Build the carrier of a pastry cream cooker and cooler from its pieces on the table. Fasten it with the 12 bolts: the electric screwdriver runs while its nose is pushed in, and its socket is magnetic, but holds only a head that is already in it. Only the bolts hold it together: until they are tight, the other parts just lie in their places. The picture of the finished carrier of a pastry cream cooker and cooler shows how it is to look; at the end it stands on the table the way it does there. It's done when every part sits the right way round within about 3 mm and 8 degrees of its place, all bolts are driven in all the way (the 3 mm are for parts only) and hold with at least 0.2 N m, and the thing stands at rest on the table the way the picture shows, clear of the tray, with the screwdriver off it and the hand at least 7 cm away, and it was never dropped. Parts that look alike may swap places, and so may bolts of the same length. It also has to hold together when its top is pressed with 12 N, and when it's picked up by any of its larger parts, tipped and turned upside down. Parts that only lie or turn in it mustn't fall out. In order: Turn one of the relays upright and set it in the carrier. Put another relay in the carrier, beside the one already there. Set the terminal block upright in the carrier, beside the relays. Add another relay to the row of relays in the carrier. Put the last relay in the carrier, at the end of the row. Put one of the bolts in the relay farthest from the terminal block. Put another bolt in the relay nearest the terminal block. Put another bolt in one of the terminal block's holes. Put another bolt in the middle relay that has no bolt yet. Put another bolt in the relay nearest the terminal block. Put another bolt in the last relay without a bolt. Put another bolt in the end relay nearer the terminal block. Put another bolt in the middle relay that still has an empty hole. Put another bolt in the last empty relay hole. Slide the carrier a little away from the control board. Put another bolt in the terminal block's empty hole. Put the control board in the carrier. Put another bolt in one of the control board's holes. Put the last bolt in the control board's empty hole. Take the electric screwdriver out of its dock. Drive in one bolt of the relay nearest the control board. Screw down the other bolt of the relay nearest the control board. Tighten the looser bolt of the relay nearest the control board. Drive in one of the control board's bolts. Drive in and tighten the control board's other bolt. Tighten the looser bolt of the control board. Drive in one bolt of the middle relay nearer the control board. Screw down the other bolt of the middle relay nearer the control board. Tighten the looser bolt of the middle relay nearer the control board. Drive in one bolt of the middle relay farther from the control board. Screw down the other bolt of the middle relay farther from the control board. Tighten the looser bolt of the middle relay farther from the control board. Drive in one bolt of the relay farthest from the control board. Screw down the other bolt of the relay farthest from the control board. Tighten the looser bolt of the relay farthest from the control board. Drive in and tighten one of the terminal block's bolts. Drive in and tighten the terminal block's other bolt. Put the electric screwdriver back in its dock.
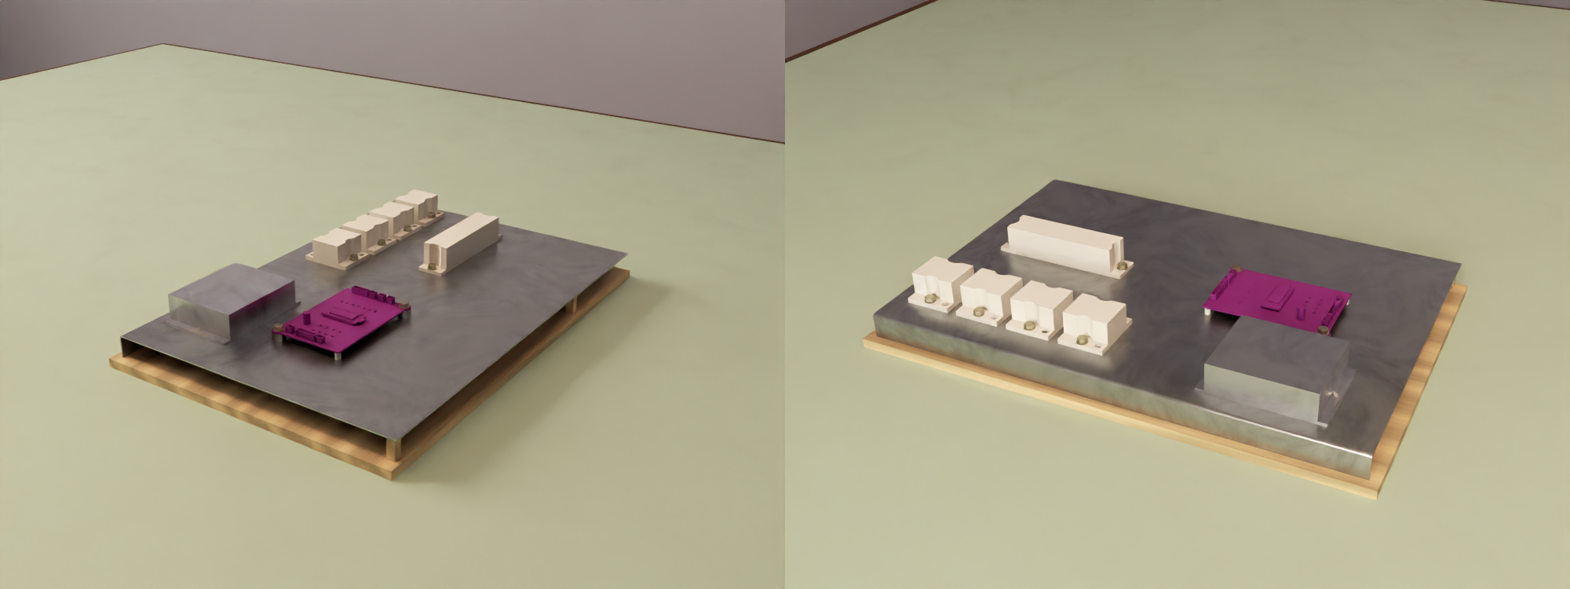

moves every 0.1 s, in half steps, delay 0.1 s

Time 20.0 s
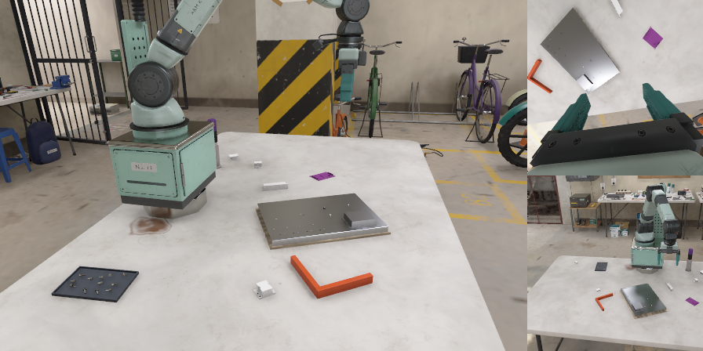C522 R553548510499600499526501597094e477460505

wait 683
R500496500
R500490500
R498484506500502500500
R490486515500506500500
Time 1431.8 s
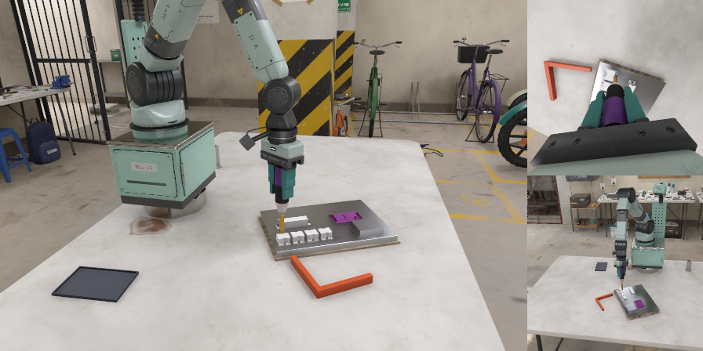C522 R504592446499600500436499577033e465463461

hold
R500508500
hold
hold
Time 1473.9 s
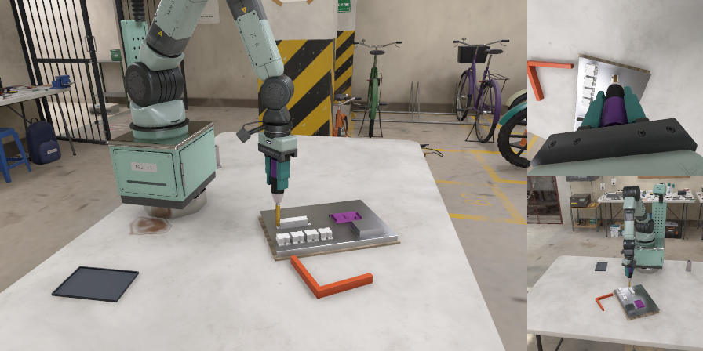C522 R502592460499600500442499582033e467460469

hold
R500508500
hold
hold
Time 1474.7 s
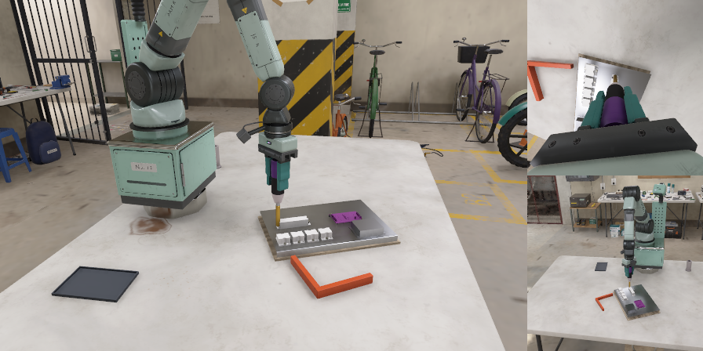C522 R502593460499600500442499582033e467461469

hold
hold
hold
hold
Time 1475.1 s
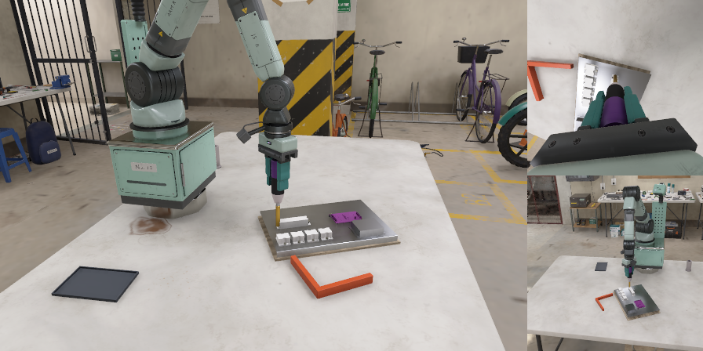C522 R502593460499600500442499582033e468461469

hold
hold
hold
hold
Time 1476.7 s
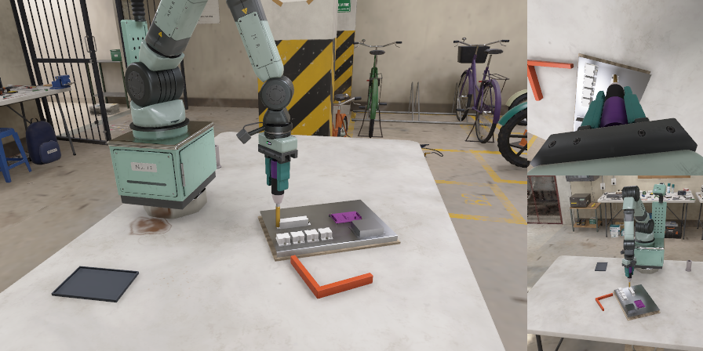C522 R502593460499600500442499581033e467461468

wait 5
R500502500
R500498500
R500494500
R500486500
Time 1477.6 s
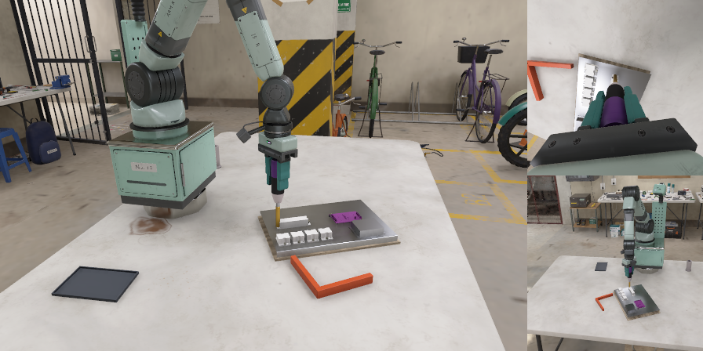C522 R502592460499600500442500582033e467461469

R500476500
R500474500
R504482501
R510488502
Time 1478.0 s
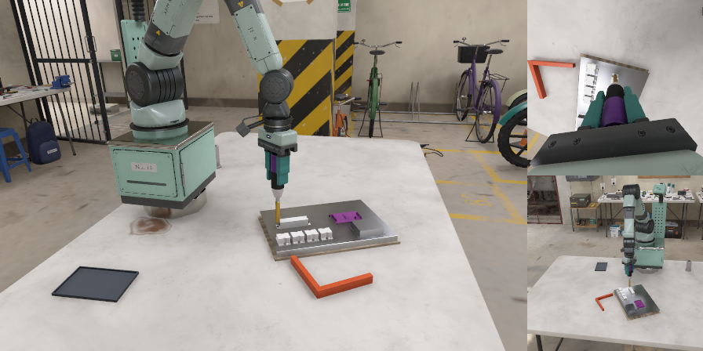C522 R502588460499600500442500582033e464459470

R520494504
R536498508
R551500512
R562498516
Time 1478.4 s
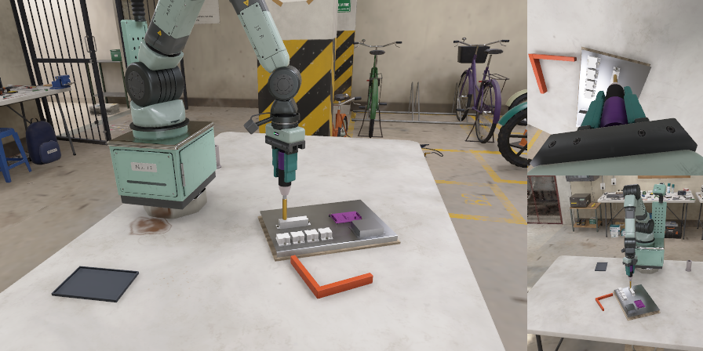C522 R507588461499600500442500582033e465459470

R566498518
R559498515
R546500509
R529498507
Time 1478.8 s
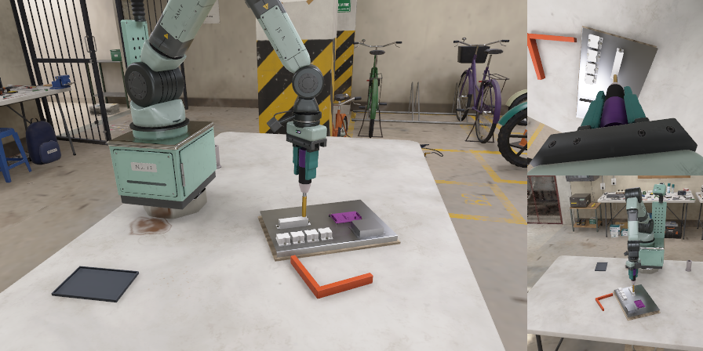C522 R520588464499600500442500582033e472463472

R516498504
hold
hold
R500498500
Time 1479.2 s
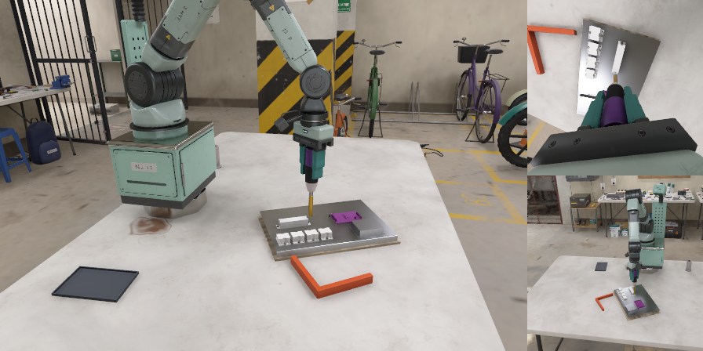C522 R523588465499600500442500582033e474464472

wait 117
R500498500500498500500
R500498500500494500500
R500498500500488500500
R500498500500480500500
R500498500500474500500
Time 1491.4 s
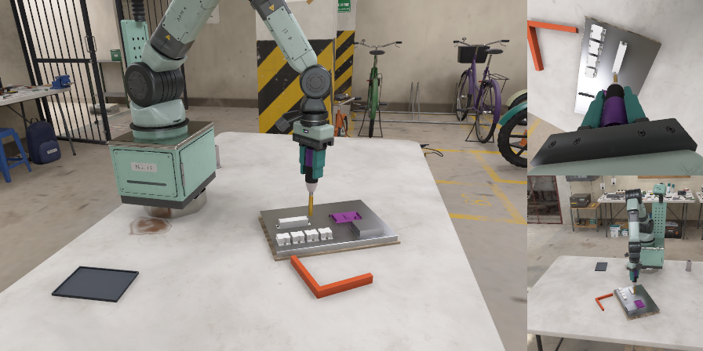C522 R523588465499600499437500578033e474464472

R497498501500468500500
R497500501500464500500
R499500502500464500500
R500498500500466500500
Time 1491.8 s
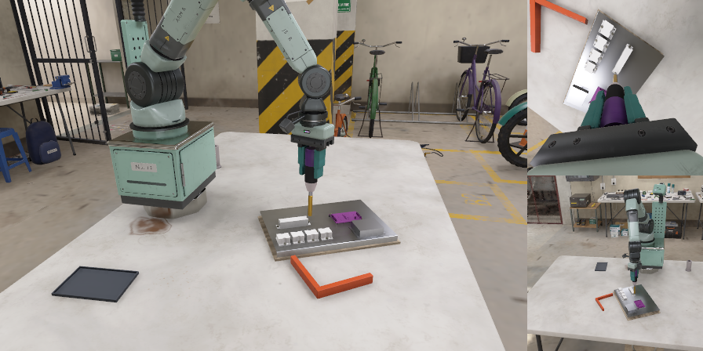C522 R523588465499600499420500560033e473465470

R500498500500470500500
R499498502500476500500
R499498502500482500500
R500498500500488500500
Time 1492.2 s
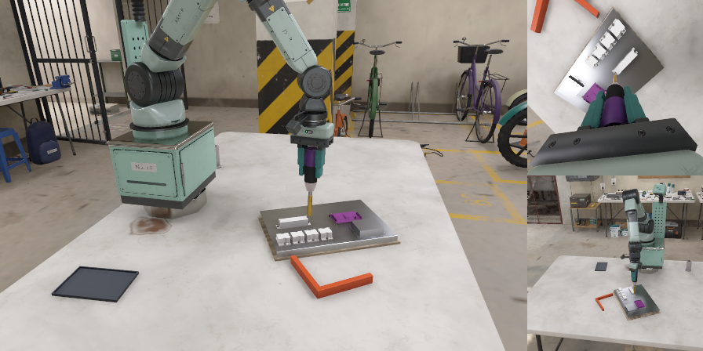C522 R523588465499600499409499542033e473465468

R500498500500492500500
hold
hold
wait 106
R500500496
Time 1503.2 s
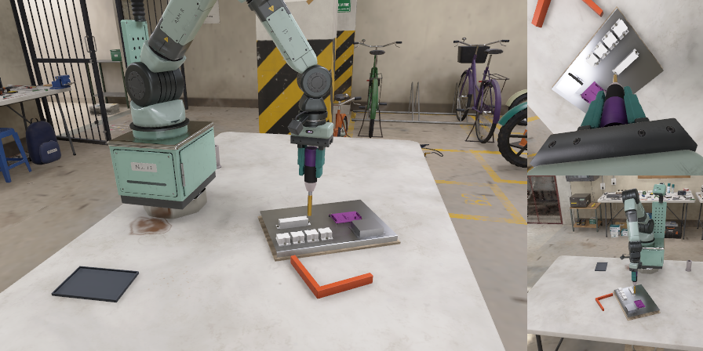C522 R523588465499600499407499538033e472465467

R499502491
R499502491
R499502497
R500504500
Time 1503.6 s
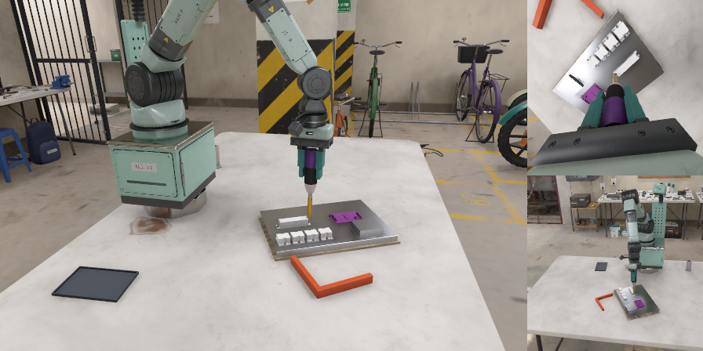C522 R523588464499600499407499538033e472466466

R500506500
R498506499
R498506499
R497506501
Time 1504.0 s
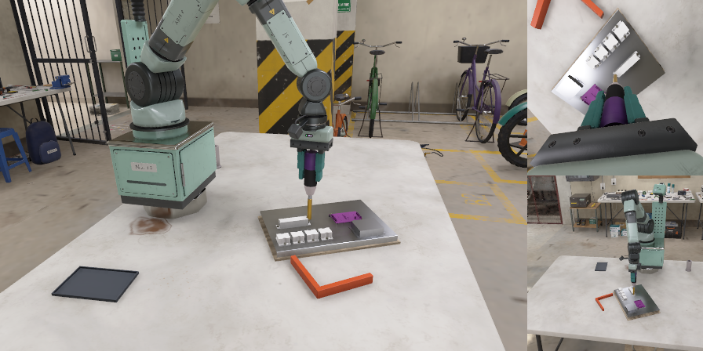C522 R523590464499600499407500538033e473466466

R500504500
R500504500
hold
R500502500
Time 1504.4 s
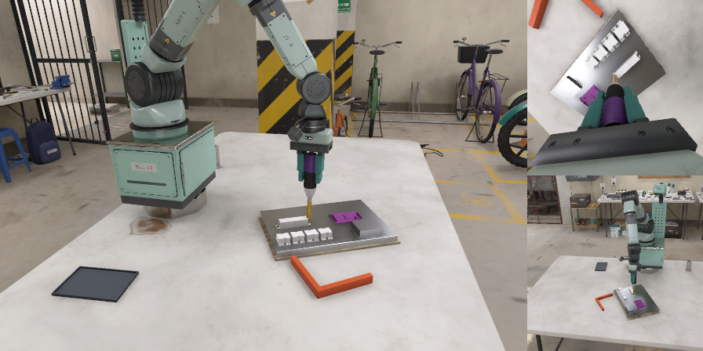C522 R523591464499600499407499538033e474467466

R500502500
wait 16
R500502500
hold
R500506500
hold
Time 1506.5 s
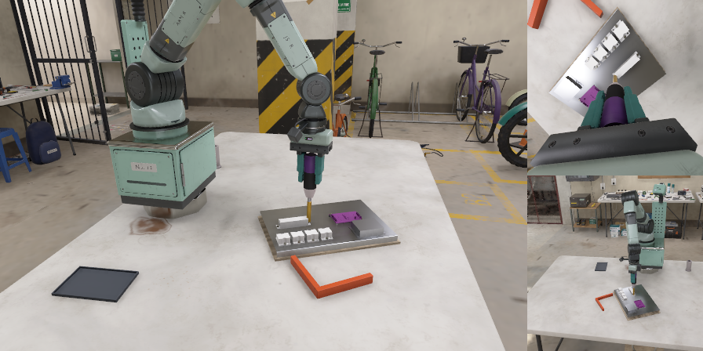C522 R522591464499600499407499538033e474467466

R500508500
R500508500
R500508500
hold
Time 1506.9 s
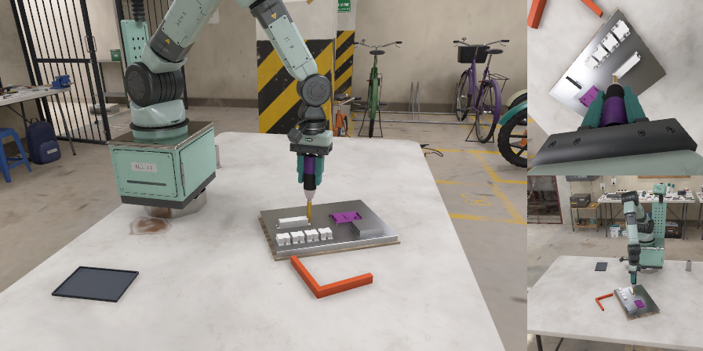C522 R522592464499600499407499538033e475468466

R500508500501500498500
hold
hold
hold
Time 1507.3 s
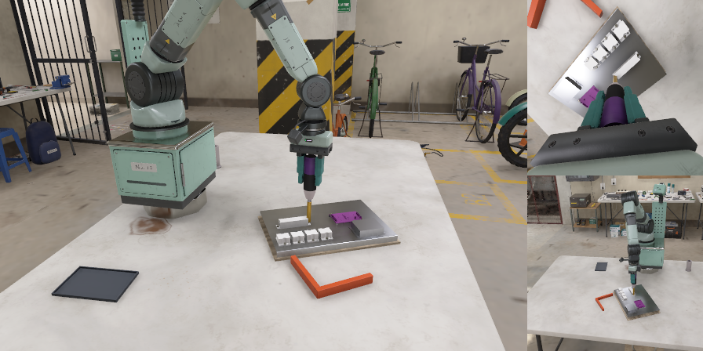C522 R522592464499600499407499538033e475468466

hold
R500508500
hold
hold
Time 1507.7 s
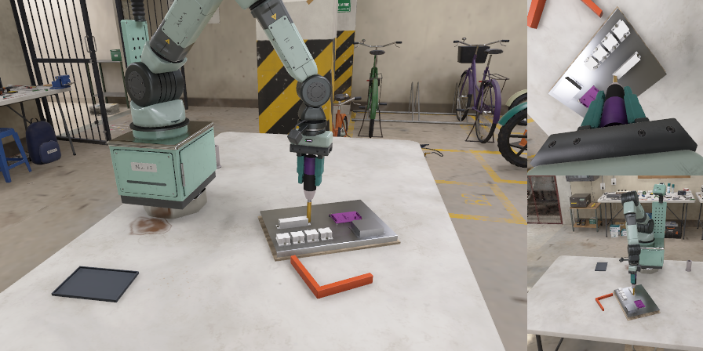C522 R522593464499600499407499538033e475468466

hold
R499508502
hold
hold
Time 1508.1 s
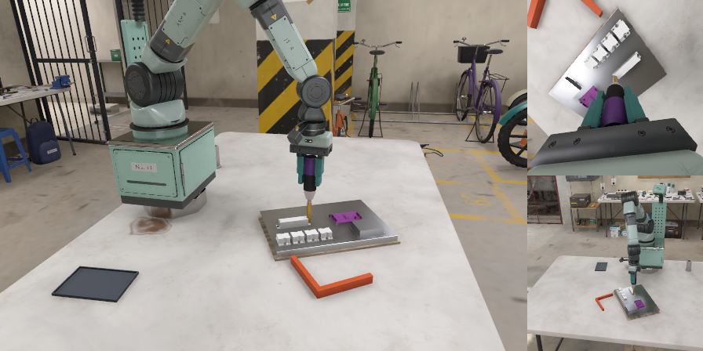C522 R522593464499600499407499538033e475468466

R500508500
hold
hold
hold
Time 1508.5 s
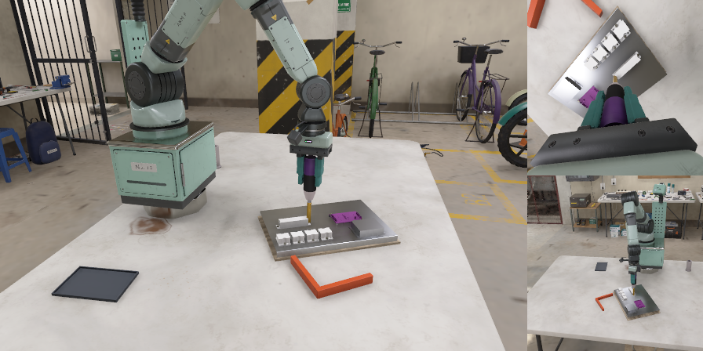C522 R522593464499600499407499538033e475468465

R500508500
hold
R500508500
hold
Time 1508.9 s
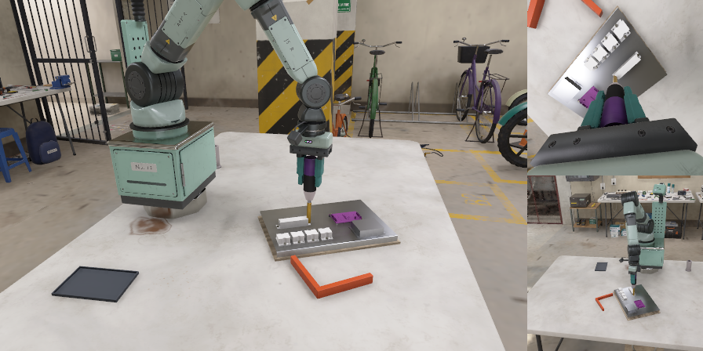C522 R522593464499600499407499538033e475468465

R499508502
hold
R500510500
hold
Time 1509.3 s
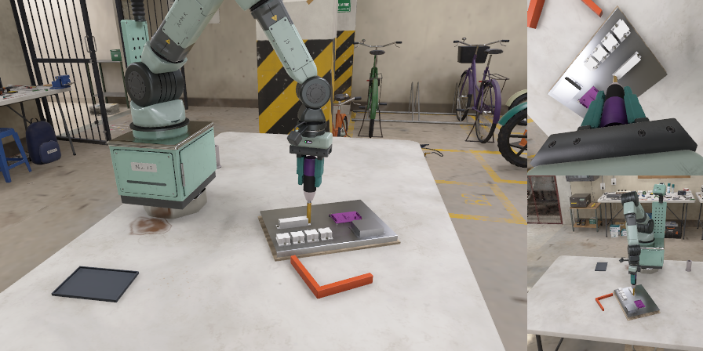C522 R522593464499600499407499538033e475468466

hold
hold
hold
hold
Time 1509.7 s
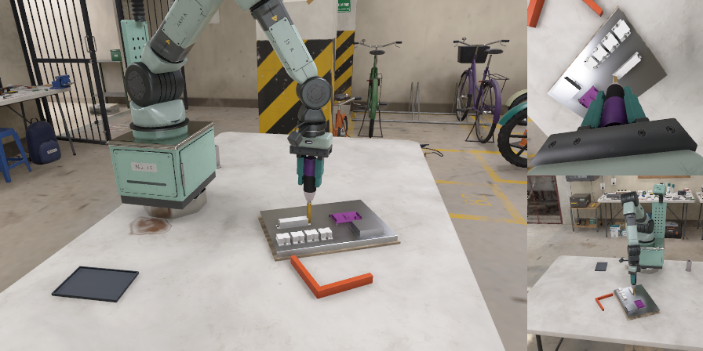C522 R522593464499600499407499537033e475468465

hold
hold
hold
hold
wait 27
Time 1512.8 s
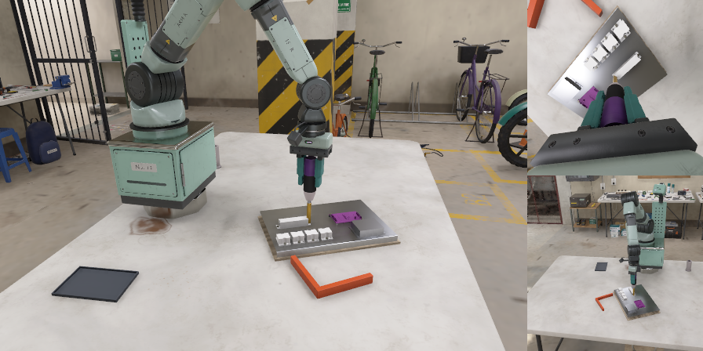C522 R522593464499600499407499538033e475468465

hold
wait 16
R499508502
R499504502
R500498500
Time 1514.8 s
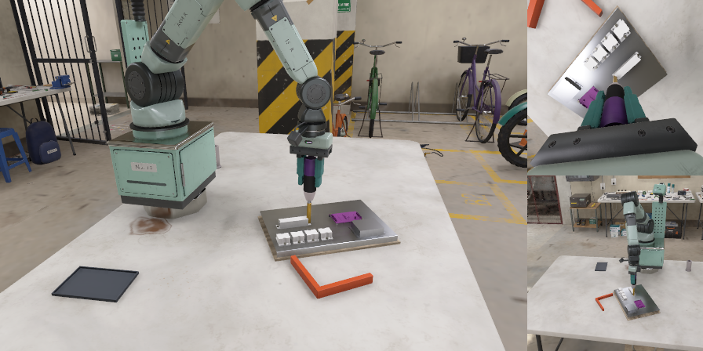C522 R522593464499600499407499538033e475468465

R500488500
R500480500
R502474501
R500476500
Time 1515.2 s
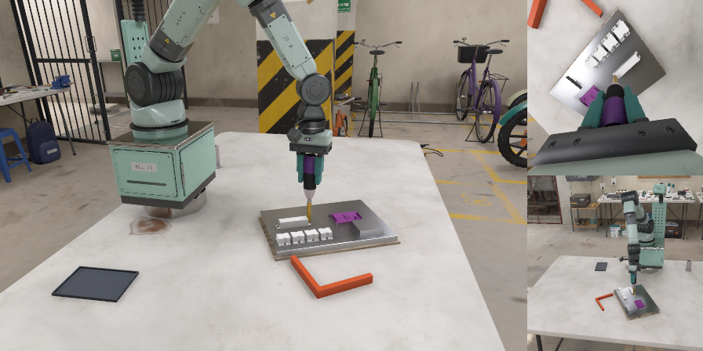C522 R522590464499600499407500538033e473466466

R494484500
R484492498
R471496497
R457498494
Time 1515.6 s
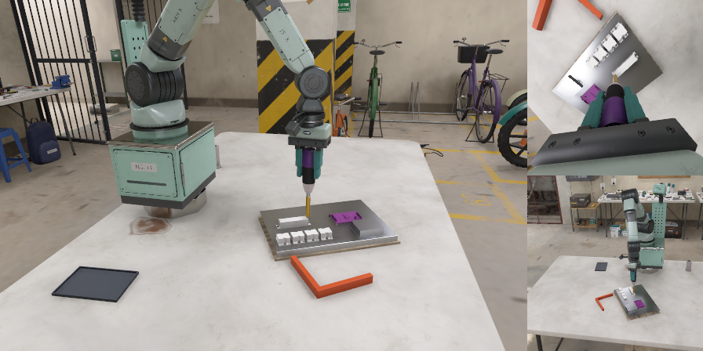C522 R521588464500600499407500538033e471465466

R445498493
R436498492
R443498492
R453498494
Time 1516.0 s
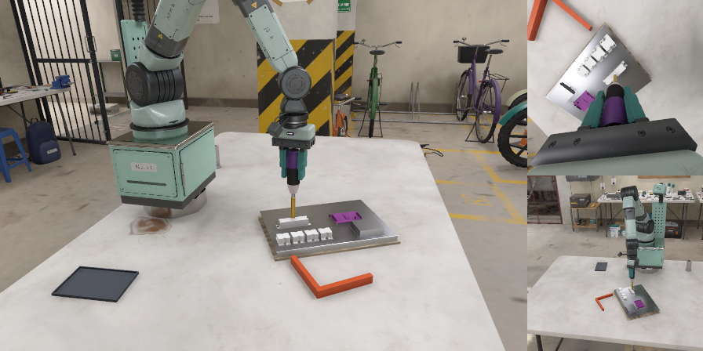C522 R510588462500600499407500538033e465461466

R469498496
R484498498
R492498499
hold
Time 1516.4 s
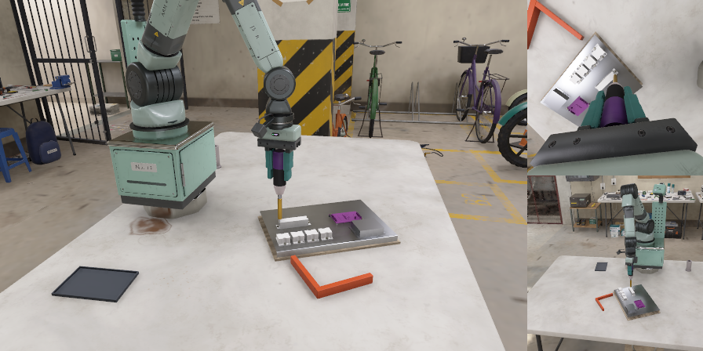C522 R503588461499600499407500538033e462459466

hold
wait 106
R497500497
R493500491500498500500
R493502486500496500500
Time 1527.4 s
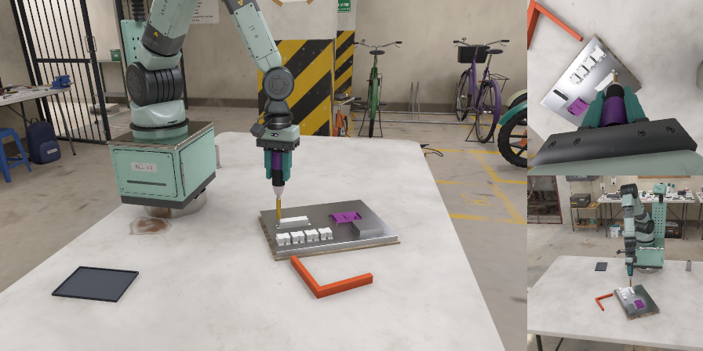C522 R502588461499600499407500538033e461458466

R497504492500496500500
R501504498
R500504500500498500500
R500506500
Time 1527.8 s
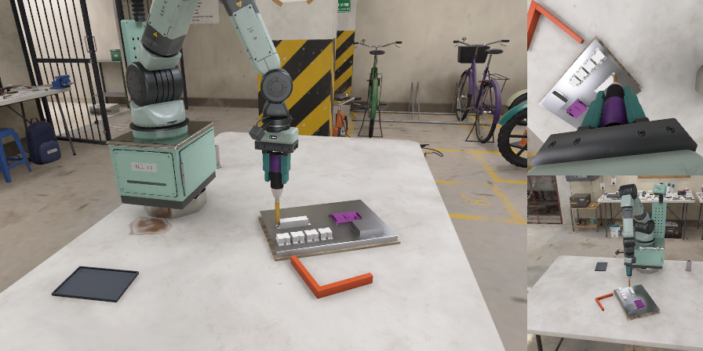C522 R501589459499600499407500536033e461459465

R502506501
R504506501
R502506501
R500506500
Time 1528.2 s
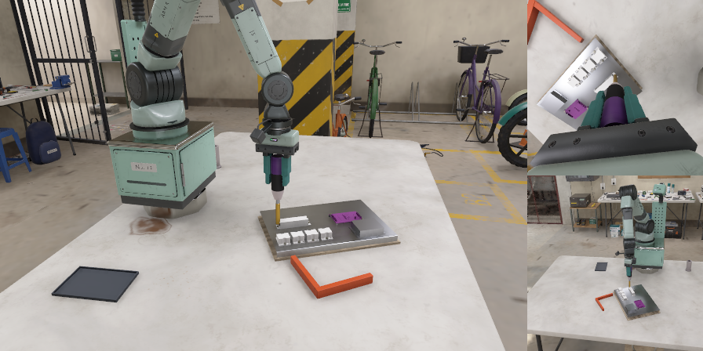C522 R502590460499600499406500535033e463460464

R500506500
R500506500
R500504500
R500504500
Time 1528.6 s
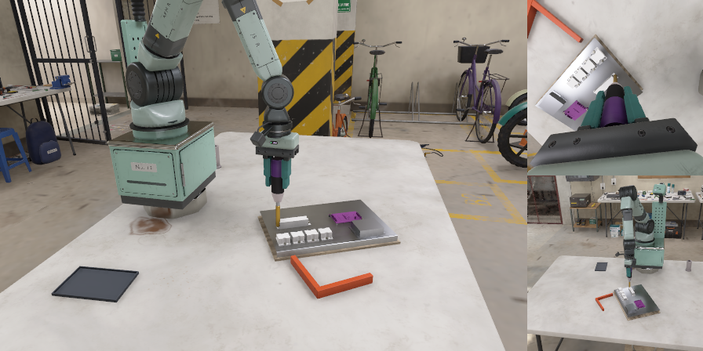C522 R502592460499600500406500535033e464461464

R500506500
R500504500
R500506500
R500506500
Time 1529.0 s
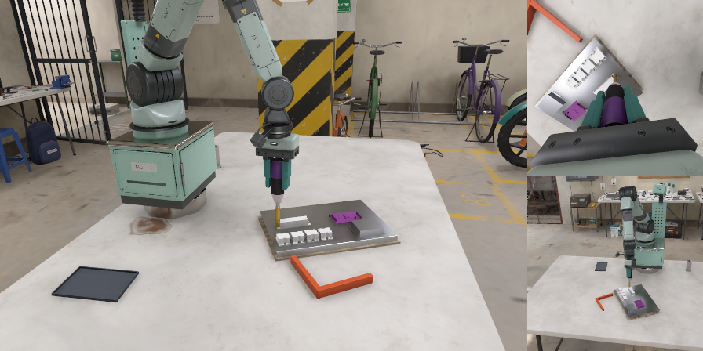C522 R502593460499600499406499535033e465461464

R500506500
R500506500
R500506500
R500506500
